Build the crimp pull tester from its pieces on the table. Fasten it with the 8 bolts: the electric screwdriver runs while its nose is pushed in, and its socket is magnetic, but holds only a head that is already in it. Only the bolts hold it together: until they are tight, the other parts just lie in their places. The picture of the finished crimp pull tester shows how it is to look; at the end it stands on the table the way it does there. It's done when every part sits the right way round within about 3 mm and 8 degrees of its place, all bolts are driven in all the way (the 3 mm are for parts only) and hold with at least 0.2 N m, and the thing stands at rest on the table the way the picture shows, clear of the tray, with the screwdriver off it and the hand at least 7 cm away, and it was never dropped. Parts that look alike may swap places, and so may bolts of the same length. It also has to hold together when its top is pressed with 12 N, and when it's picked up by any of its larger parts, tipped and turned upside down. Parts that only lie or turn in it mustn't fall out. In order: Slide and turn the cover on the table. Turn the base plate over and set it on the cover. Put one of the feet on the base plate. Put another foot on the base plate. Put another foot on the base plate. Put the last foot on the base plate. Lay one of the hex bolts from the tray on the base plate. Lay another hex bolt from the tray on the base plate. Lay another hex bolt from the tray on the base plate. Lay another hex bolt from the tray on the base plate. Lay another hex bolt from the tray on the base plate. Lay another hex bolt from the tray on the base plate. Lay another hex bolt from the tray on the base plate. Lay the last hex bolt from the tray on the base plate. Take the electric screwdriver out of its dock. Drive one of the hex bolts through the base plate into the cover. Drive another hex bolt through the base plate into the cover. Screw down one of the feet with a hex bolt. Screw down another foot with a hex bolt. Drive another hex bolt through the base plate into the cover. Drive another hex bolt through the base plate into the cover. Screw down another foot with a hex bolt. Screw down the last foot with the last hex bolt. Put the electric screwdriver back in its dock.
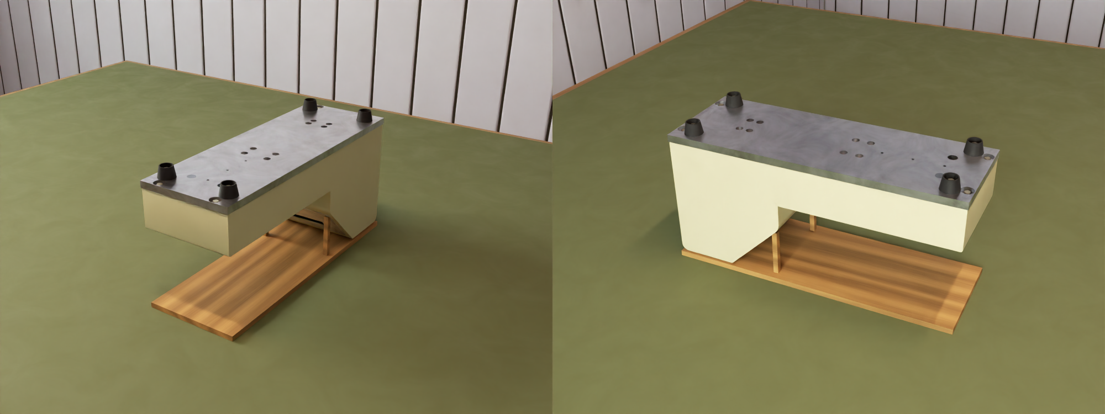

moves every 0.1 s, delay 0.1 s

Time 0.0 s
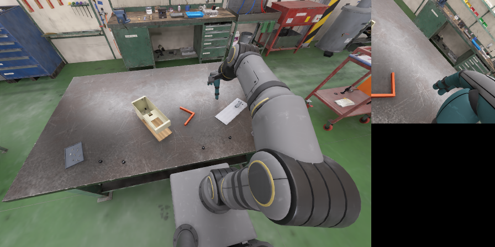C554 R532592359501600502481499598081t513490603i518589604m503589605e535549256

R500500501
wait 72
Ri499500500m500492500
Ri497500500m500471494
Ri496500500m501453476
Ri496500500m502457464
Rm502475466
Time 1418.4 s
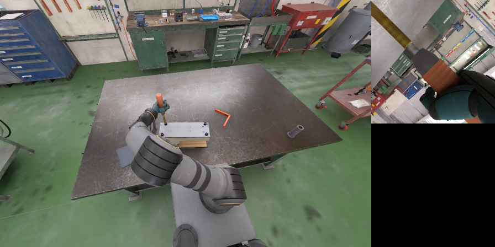C554 R479621365591507542458503591000t530553586i517530559m505529558e483569270

R501487501
R502489501
Rt499502499
R501497501500500500500t498503499
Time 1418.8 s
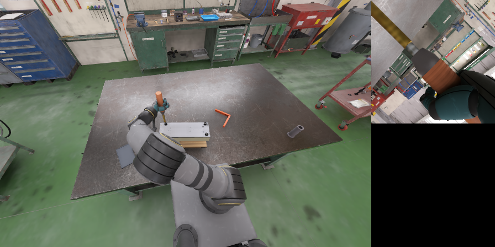C554 R479618365591506542458503591000t530553586i517530559m505529558e485567270

hold
R501499500
Rt498504498
hold
Rm499510489
hold
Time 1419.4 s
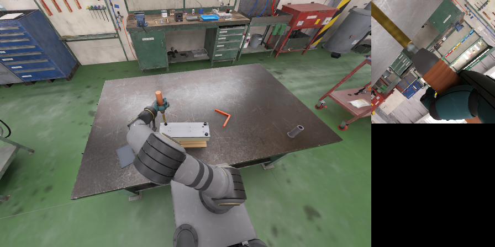C554 R479617365591506542458503591000t529554586i517530559m505529558e485567270

Rt499504498
hold
Rt499505497
hold
Rm501510488
hold
R501499501499500501500
R502499507495500501500
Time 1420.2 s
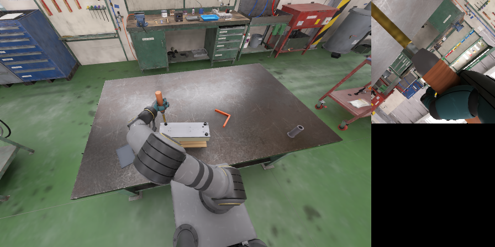C554 R479617365591506542458503591000t529554586i516530559m505529558e485567270

R503499514490500502500t498505496
R505501521485500502500
R505502523483500503500
R504506519485500503500t498505497
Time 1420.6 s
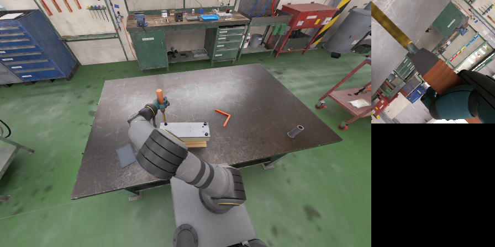C554 R480618370591511541458513590000t529555585i516530559m505529558e487566275

R503510513490500502500
R502509507
R501506503498499501500
hold
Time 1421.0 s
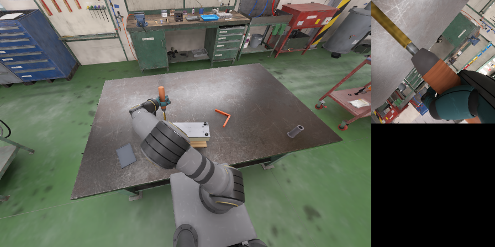C554 R480621374591517539458522588000t529555585i516530559m505529558e487566277

hold
hold
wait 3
Rm499510489
hold
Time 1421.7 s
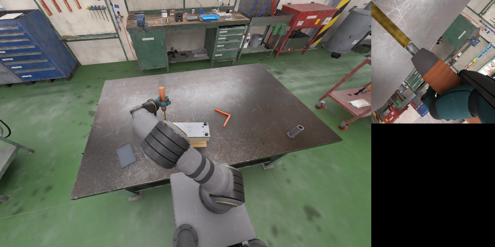C554 R481621374590517540457522588000t529555585i516530559m505529558e488566278

hold
hold
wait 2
Rt498506497m501510489
hold
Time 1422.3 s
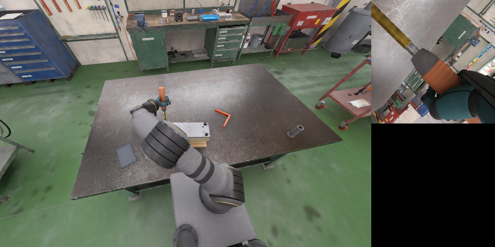C554 R481621374590517540457522588000t529555585i516530559m504530558e488566278

hold
Ri502508488
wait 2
Rt499503498m500510488
Rt500501499
Rt500500499
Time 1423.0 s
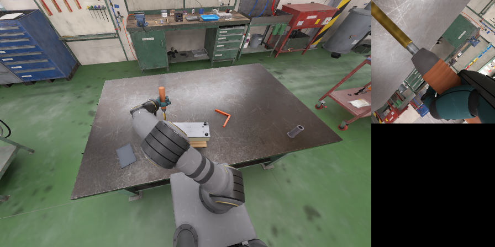C554 R481621374590517540457522588000t529555586i517530559m505530559e488566278

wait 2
Rt499502499
hold
Rt498503499i501508487
R502500501t499502499
hold
R502501502m499510488
R502502501
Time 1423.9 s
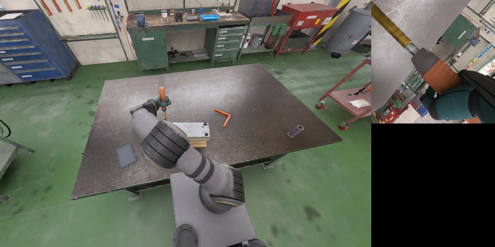C554 R481621374590517540457522588000t530553586i517530559m505530558e488567278

R501502501
R501502500t499503499
R501502500m500510488
R501502500t498503498
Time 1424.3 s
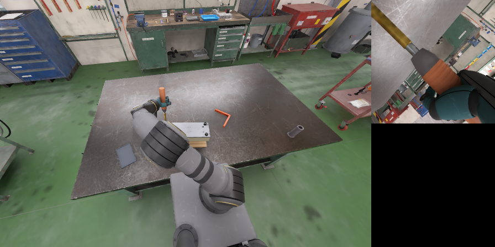C554 R481622374590517539457522588000t530553586i517530559m504529558e487567278

R501502500t498504498
R501502501
R501499500t498504498
Rm501510488
hold
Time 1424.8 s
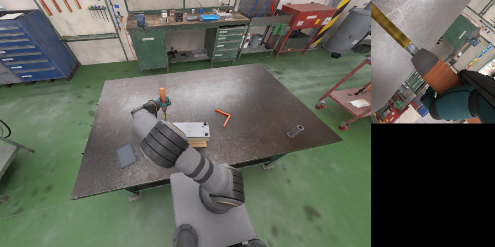C554 R481623374590518539457522588000t529554586i516530559m504529558e487567278

Rt498504497
hold
Rt499505497
R501499501
hold
R501499502
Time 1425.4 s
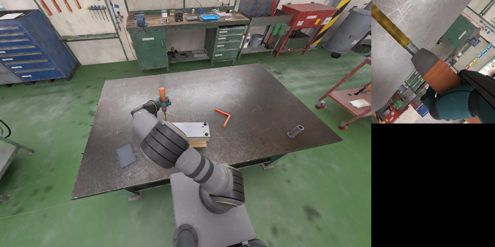C554 R481623374590517540457522588000t529554586i516530559m505529558e487567278

R501500502t498505497
R501500502
R502500502
R502500502t498505496
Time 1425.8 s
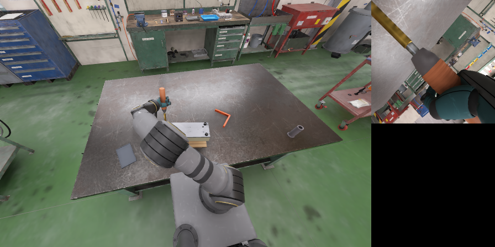C554 R481623375590517540457522588000t529554586i516530559m505529558e487567278

R502500502
R501500502m500510489
R501500502
R501500502
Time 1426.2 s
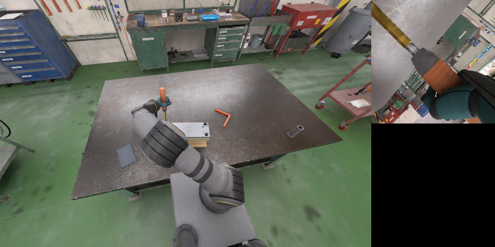C554 R481623375590517540457522588000t529555585i516530559m505529558e487568279

R502500502
R502500502m499510488
R502500502
R501500502t498504498
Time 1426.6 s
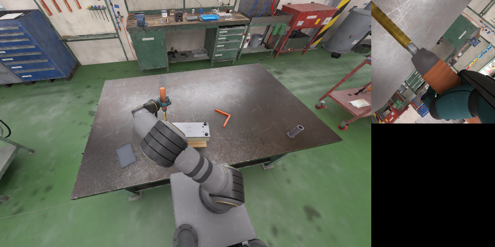C554 R481623376590517540457522588000t529555585i516530559m505530558e486568279

R501500502
R501500502
R502500502i502508487
R502500502
